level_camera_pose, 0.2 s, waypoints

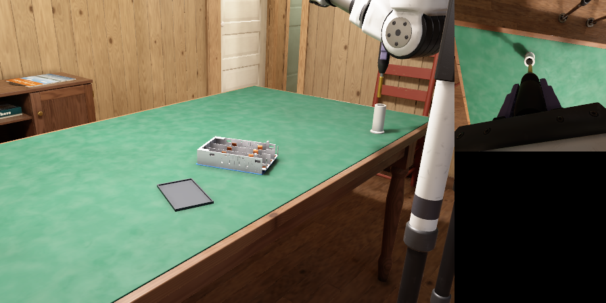R 530 192 1444, 1 100 0, -38 1 -93, 37. Base. Camera 1224, 0 35 94, 100 0 0
R632548611501600500462501407037 B500500500

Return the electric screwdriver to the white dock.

R634552611501600500463501407000
